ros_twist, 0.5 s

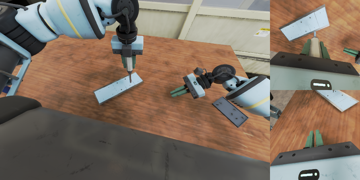R 470 -131 829, -29 75 -59, 92 38 2, 8. L 500 111 953, 0 0 -100, 17 -99 0, 30. Base. Camera 198 15 1246, 51 12 -85, 22 -97 0

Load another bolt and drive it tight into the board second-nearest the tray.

right_twist: {linear: {x: -0.014, y: -0.236, z: 0.020}, angular: {x: -0.50, y: -0.24, z: 0.02}}
right_gripper: {position: 0.009}
left_twist: {linear: {x: 0.015, y: 0.015, z: -0.054}, angular: {x: 0.00, y: 0.00, z: 0.00}}
left_gripper: {position: 0.014}
cmd_vel: {linear: {x: 0.000, y: 0.000}, angular: {z: 0.000}}
